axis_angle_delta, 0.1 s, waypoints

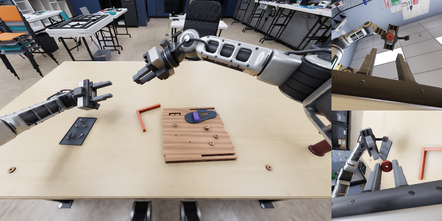R 502 97 983, 1 82 -58, 49 -50 -71, 24. L 488 221 948, 0 -96 29, 87 14 48, 41. Base. Head 0 47. Camera 120 0 1224, 68 0 -73, 0 -100 0

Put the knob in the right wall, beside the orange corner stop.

right position: 0.0 -4.9 -2.9; rotation: -1.00 0.07 -0.07 15.1; gripper: 1.7
left position: -2.3 4.8 -1.9; rotation: 1.00 0.00 0.00 15.0; gripper: 3.6
base: 0.0 0.0 0.0
head: 0.3 0.0
